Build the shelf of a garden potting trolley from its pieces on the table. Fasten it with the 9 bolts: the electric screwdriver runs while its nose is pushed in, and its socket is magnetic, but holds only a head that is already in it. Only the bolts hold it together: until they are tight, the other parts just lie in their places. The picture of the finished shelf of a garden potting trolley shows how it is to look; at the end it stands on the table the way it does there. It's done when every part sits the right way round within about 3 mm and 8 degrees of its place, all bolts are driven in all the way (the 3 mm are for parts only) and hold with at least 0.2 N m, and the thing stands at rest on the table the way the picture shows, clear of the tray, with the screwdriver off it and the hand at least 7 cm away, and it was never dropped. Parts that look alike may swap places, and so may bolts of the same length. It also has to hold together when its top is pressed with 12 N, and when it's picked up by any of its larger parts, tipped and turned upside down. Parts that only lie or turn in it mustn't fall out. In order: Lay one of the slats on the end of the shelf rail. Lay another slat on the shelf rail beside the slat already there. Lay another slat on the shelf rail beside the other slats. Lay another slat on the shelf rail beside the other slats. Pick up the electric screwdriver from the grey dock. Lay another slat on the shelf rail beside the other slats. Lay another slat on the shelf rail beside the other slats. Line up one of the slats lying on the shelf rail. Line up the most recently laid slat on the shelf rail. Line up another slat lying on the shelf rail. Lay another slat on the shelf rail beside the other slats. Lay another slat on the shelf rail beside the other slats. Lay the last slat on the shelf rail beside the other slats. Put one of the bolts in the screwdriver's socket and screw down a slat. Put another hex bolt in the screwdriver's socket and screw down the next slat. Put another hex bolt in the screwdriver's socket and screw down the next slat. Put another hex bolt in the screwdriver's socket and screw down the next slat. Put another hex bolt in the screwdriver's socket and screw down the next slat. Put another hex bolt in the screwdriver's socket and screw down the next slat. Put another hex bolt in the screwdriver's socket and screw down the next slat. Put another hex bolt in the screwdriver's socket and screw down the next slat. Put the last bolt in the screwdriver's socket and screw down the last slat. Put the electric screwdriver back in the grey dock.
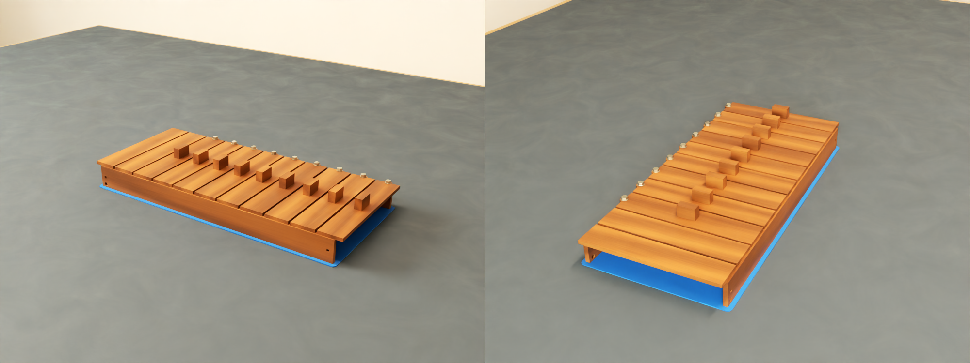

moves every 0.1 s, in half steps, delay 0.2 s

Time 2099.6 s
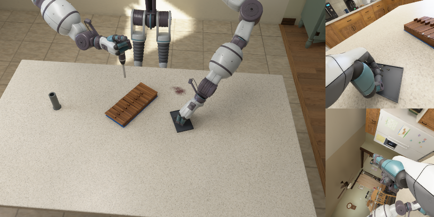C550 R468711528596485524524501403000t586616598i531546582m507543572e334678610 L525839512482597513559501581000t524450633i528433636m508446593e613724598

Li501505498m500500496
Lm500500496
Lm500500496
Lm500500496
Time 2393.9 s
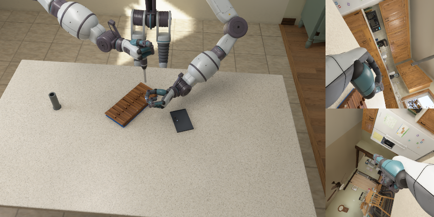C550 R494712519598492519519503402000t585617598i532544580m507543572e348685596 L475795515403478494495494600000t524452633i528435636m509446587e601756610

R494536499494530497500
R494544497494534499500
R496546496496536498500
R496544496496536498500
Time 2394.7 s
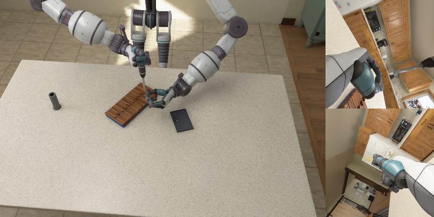C550 R491728516597488479478497402000t585617598i532544580m507543572e349699595 L475795515403478494495493600000t524452633i528435636m509446587e601756610

R502508500
hold
hold
hold
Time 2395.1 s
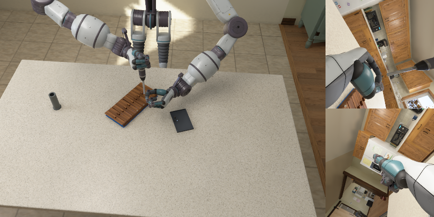C550 R491733515596488474474496404000t585617598i532544580m507543572e351703595 L475795515403478494495494600000t524452633i528435636m509446587e601756610

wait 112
R500500502
R500506502
R500510502
R500512500e504502496 L500498500
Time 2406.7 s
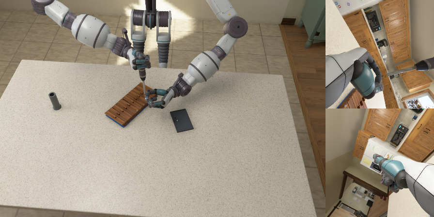C550 R491733515596488474474496404000t585617598i532544580m507543572e351703595 L475795515403478494495493600000t524452633i528435636m509446587e601756610

R500510500
R500506500
R500500500 L500498500
R500500500
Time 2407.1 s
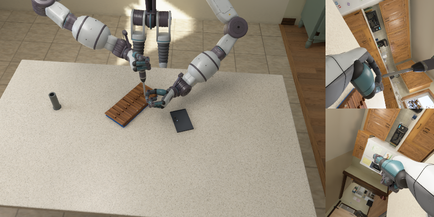C550 R491736516596488474474497404000t585617598i532544580m507543572e351704594 L475795515403478494495493600000t524452633i528435636m509446587e601757610

R500502500
hold
R500500500
hold
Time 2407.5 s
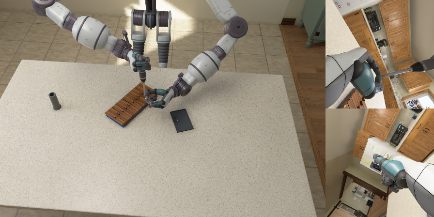C550 R491736515596487474474496404000t585617598i532544580m507543572e351705594 L475794515403478494495493600000t524452633i528435636m509446587e601757610

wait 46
R500500500
hold
hold
R500500500
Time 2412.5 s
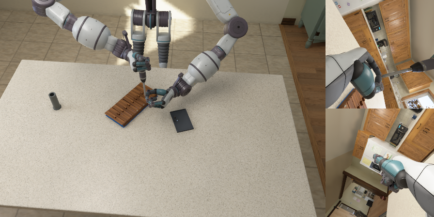C550 R491736515596487474474497404000t585617598i532544580m507543572e351705594 L475794515403478494495493600000t524452633i528435636m509446587e601757610

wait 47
R500500500
hold
hold
R500500502
hold
R500496500
R500494500
R500494500
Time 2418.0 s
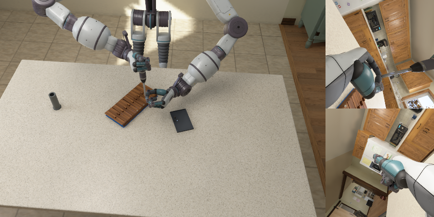C550 R491737516596488474474497404000t585617598i532544580m507543572e352705594 L475795515403478494495493600000t524452633i528435636m509446587e601757610

R500496500
hold
hold
hold
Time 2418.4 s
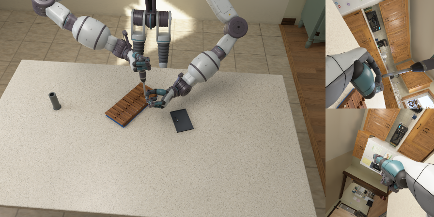C550 R491736515596487474474497404000t585617598i532544580m507543572e351705594 L475794515403478494495493600000t524452633i528435636m509446587e601757610

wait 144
Lt500499500i500499499m500500503
Lt500501500i500498500m500501504
Lt500504500i499495500m500501504
Lt500508501i499493500m500500503
Lt500506500
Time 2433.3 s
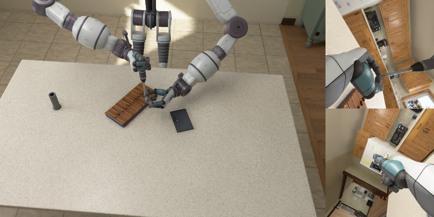C550 R491736515596488474474497404000t585617598i532544580m507543572e351705594 L475794515403478494495493600000t524452633i528433636m509446590e601757610

Lt500503500m499499502
Lt500499500
Lt500499500m500500501
hold
hold
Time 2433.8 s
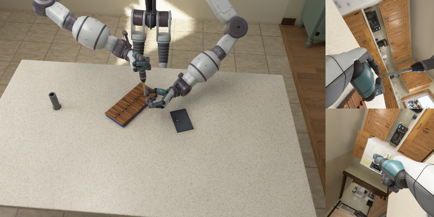C550 R491736515596488474474496404000t585617598i532544580m507543572e351705594 L475794515403478494495493600001t524458633i527427636m508446593e601757610

R496496500
R492490501
R480488500
R464492499
R454504500502496502500e468492527
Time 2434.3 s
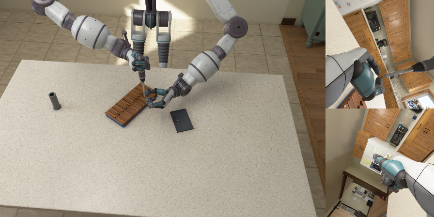C550 R490735515596487474474496404000t585617598i532544580m507543572e351704595 L475794515403478494495493600001t524457633i527427636m509446593e601757610

R454518502502490502500
R464536505502482504500e474510526
R477558508502472504500e487518517 L500502500
R485570509503466506500
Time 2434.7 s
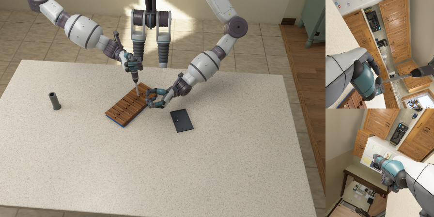C550 R481737516597488479479497402000t585617598i532544580m507543572e344704600 L475794515403478494495494600001t524457633i527427636m509446593e601757610

R491576511503464508500e511504491
R493576511504464506500
R493574511504466506500e539478461
R495568510502468506500
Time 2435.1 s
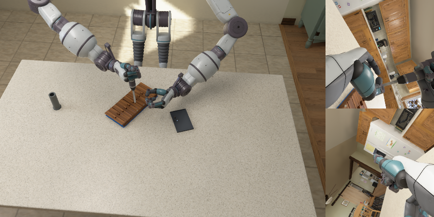C550 R478752519600491503503499400000t585617598i532544580m507543572e343707602 L475795515403478494495493600001t524457633i527427636m509446593e601757610

R497560508502474506500
R497552506502484506500
R498542502500492504500
R498530500
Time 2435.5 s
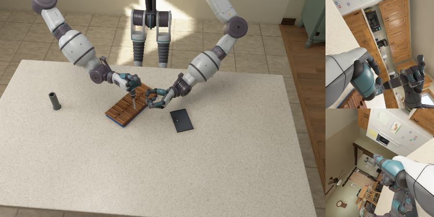C550 R477767522597493524524502403000t585617598i532544580m507543572e352704594 L475795515403478494495493600001t524457633i527427636m509446593e601756610

R500522500
R500512500
hold
hold
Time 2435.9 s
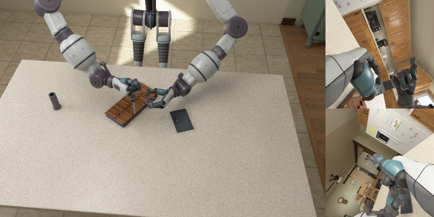C550 R476773522596493526526502403000t585617598i532544580m507543572e355708592 L475795515403478494495493600001t524457633i527427636m509446593e601756610

hold
hold
hold
hold
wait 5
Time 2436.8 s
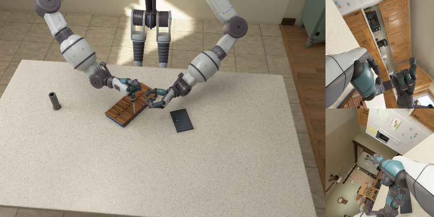C550 R476774522596494526526502403000t585617598i532544580m507543572e355708592 L475795515403478494495493600001t524457633i527427636m509446593e601756610

hold
hold
hold
hold
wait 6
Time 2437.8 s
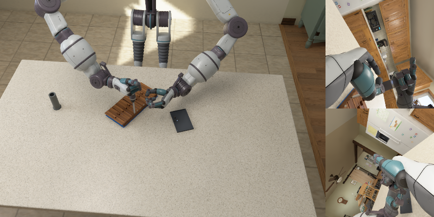C550 R476774522596494526526502403000t585617598i532544580m507543572e355708592 L475795515403478494495493600001t524457633i527427636m509446593e601756610

hold
hold
hold
hold
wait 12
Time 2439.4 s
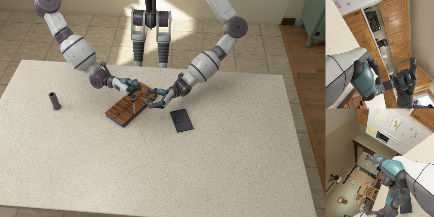C550 R476774522596494526526502403000t585617598i532544580m507543572e355708592 L475795515403478494495493600001t524457633i527427636m509446593e601756610

hold
hold
hold
hold
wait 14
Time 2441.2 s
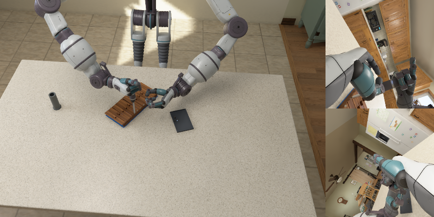C550 R476774522596494526526502403000t585617598i532544580m507543572e355708592 L475795515403478494495493600001t524457633i527427636m509446593e601756610

hold
hold
hold
hold
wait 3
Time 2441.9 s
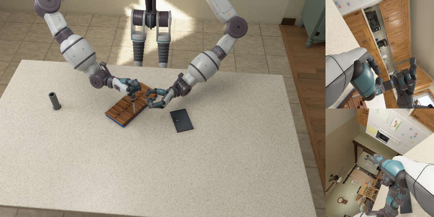C550 R476774522596494526526502403000t585617598i532544580m507543572e355708592 L475795515403478494495493600001t524457633i527427636m509446593e601756610

hold
hold
hold
hold
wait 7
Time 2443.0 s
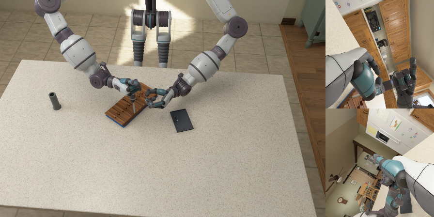C550 R476774522596494526526502403000t585617598i532544580m507543572e355708592 L475795515403478494495493600001t524457633i527427636m509446593e601756610

hold
hold
hold
hold
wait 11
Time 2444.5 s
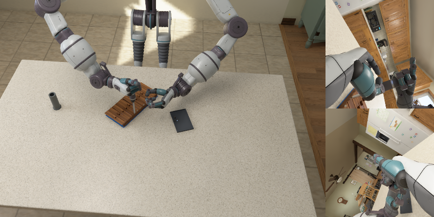C550 R476774522596494526526502403000t585617598i532544580m507543572e355708592 L475795515403478494495493600001t524457633i527427636m509446593e601756610

hold
hold
hold
hold
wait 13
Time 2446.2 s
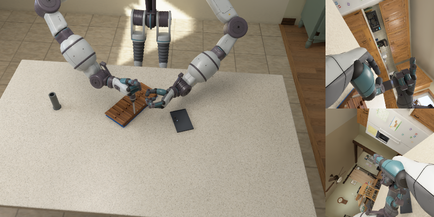C550 R476774522596494526526502403000t585617598i532544580m507543572e355708592 L475795515403478494495493600001t524457633i527427636m509446593e601756610

hold
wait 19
R500500502
R498502502
R494504502e493512509
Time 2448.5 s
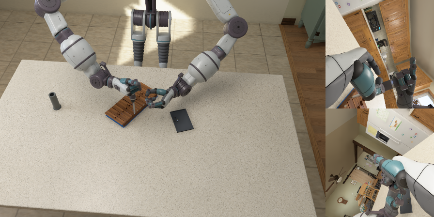C550 R476774522596494526526502403000t585617598i532544580m507543572e355708592 L475795515403478494495493600001t524457633i527427636m509446593e601756610

R494504502
R494504502e493514509
R496502500
R498504500
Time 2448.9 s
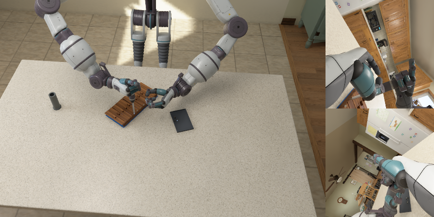C550 R476775523596493526526502403000t585617598i532544580m507543572e354710593 L475795515403478494495493600001t524457633i527427636m509446593e601756610

hold
R502500502
R500502502
hold
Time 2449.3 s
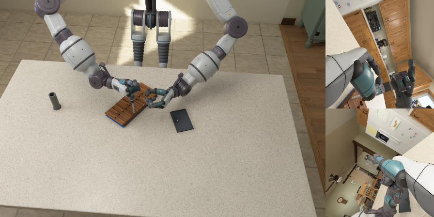C550 R475775523596494526526502403000t585617598i532544580m507543572e354711594 L475795515403478494495493600001t524457633i527427636m509446593e601756610

hold
hold
hold
hold
R500498500
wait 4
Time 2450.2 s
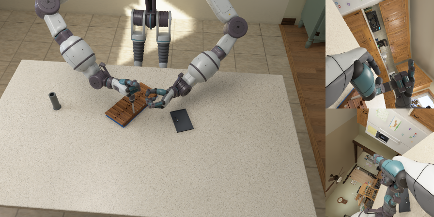C550 R475776523596494526526502403000t585617598i532544580m507543572e354711594 L475795515403478494495493600001t524457633i527427636m509446593e601756610

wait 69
R500500500
R500502500
hold
R500502502
R500502502
R500502500
R500502500
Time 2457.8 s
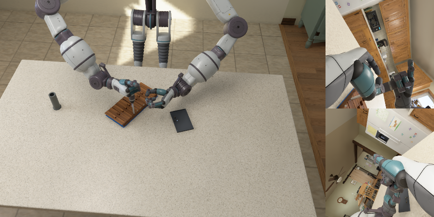C550 R475776523596494526526502403000t585617598i532544580m507543572e354712594 L475795515403478494495493600001t524457633i527427636m509446593e601756610

hold
hold
R500500500
hold
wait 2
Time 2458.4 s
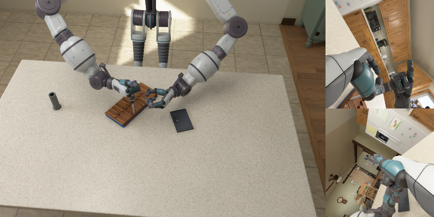C550 R475777523596494526526502403000t585617598i532544580m507543572e354712594 L475795515403478494495493600001t524457633i527427636m509446593e601756610

hold
hold
hold
hold
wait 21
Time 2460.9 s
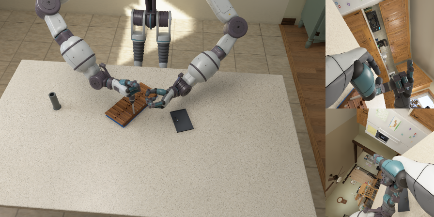C550 R475777523596494526526502403000t585617598i532544580m507543572e354712594 L475795515403478494495493600001t524457633i527427636m509446593e601756610

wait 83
R500502500500500500500
R500504500500500498500
R500508500
R500510500502500498500
hold
hold
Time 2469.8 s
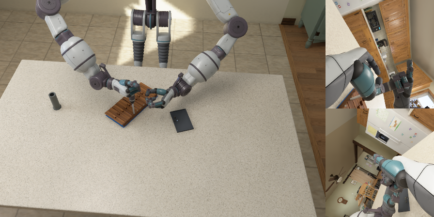C550 R475777523596493526526501403000t585617598i532544580m507542572e354713594 L475795515403478494495494600001t524457633i527427636m509446593e601756610

hold
hold
R500506500 Le499514512
Le498526524
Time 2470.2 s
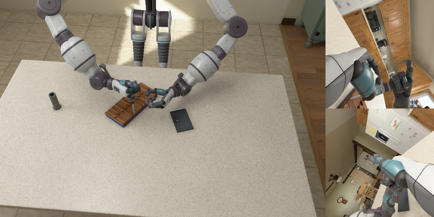C550 R475778523596494526526502403000t585617598i532544580m507543572e354713594 L475795515403478494495493600001t524457633i527427636m509446593e601756610

Le496530528
Le496528526
Le494528527
R498506500 L500502500500500498500t500496500i500504500
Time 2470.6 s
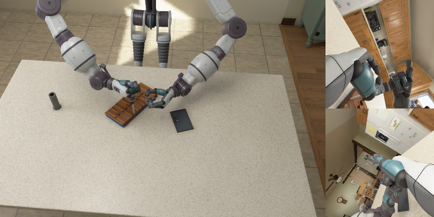C550 R475778523596494526526502403000t585617598i532544580m507543572e354713594 L475795515403478494496494600001t524457633i527427636m509446593e600761614

L498502504501498494500t500495500i501505500
L497504508503498486500i501506500
L497510516504498476500t500496500i501506500
L496510520503498470500t500497500
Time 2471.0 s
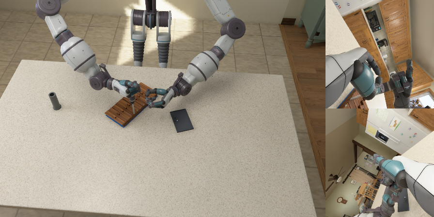C550 R475778523596494526526502403000t585617598i532544580m507543572e354713594 L474795516402480494495493600000t524455633i527430636m509446593e600764618

R500506500 L492512525505496465500t500496500
L490512525505498463500t500499499i500502499m500500499
L490512527505498463500i500503498m500500497e462582596
L492510525505498465500t501499499m500500496e444586597
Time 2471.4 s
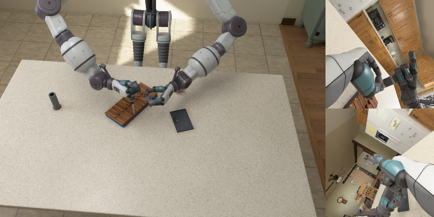C550 R475778523596494526526502403000t585617598i532544580m507542572e354713594 L473798520400501491491491599000t524451634i528434636m509446593e603768626

L496516524507496463500m500500496
R498506500 L494514523505496463500m500500497
L492516523505496463500m500500498
L490514521507496465500e467524515
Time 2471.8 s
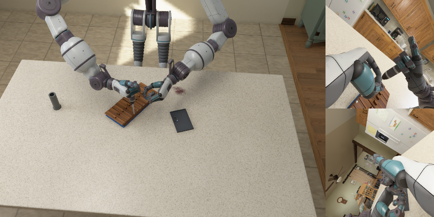C550 R475778523596494526526502403000t585617598i532544580m507543572e354713594 L472802526405528491488490599000t524452633i528435636m509446589e593784645

R500506500 L488514521507496465500t500498499m500500499
L486514523505498463500
L484514523505498463500
L486514523507498463500
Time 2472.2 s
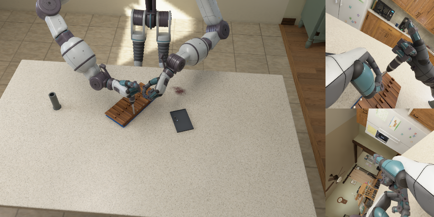C550 R475778523596494526526502403000t585617598i532544580m507543572e354713594 L471807531416553490482489598000t524452633i528435636m509446587e585790650

L486514521507498463500
R500506500 L484514521505498463500
L484516523507498463500e469504466
L482516524507498463500
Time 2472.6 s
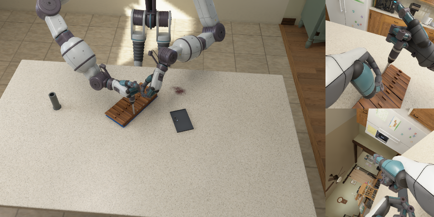C550 R475778523596494526526502403000t585617598i532544580m507543572e354713594 L469811536433574491477490597000t524452633i528435636m509446587e579793648

R498506500 L484516521507498461500
L482518524507498461500
L484518523507498463500
R500506500 L482518522507498463500
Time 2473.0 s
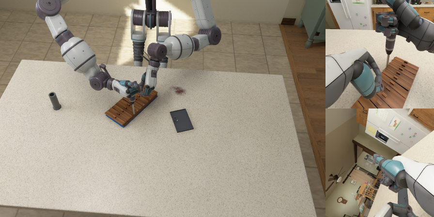C550 R475778523596494526526502403000t585617598i532544580m507543572e354713594 L467815541455589494472493596000t524452633i528435636m509446587e571794642

L482518522507498463500e454496458
R500508500 L484520521505500463500
L486524519505500467500
L487530517506498475500
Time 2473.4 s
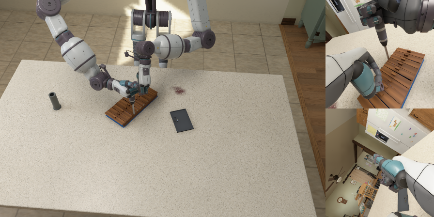C550 R475778523596494526526502403000t585617598i532544580m507543572e354713594 L466819547480598497469496595000t524452633i528435636m509446587e562795635

L493536509503500484500
L498536502501500492500
L498532500
L500522498
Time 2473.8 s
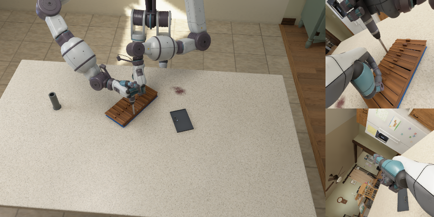C550 R475779523596494526526502403000t585617598i532544580m507542572e355713594 L464825550499600500467500595000t524452633i528435636m509446587e555795632

R498506500 L500514500
L500510500
Li500501500
hold
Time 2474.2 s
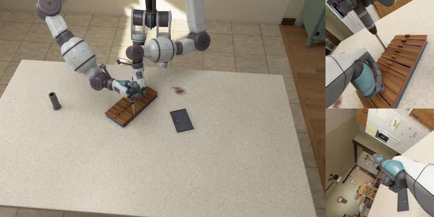C550 R475779523596494526526502403000t585617598i532544579m507542572e355713594 L464830550500600500467500594000t524452633i528436635m509446587e555795633

hold
hold
hold
hold
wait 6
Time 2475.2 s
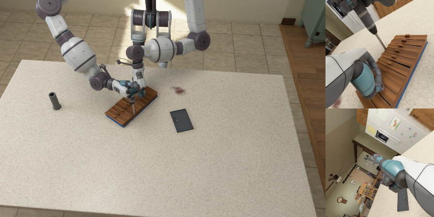C550 R475779523596494526526502403000t585617598i532544579m507542572e355713594 L465830550500600500467500594000t524452633i528436634m509446587e555795633

hold
hold
hold
hold
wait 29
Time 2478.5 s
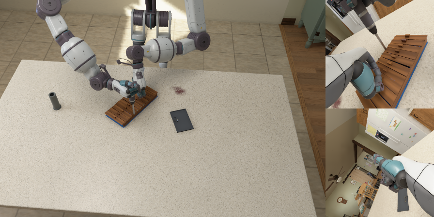C550 R475779523596494526526502403000t585617598i532544579m507542572e355713594 L465830550500600500467500594000t524452633i528436634m509446587e555795633

hold
hold
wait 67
R498500498
R498494498500500498500
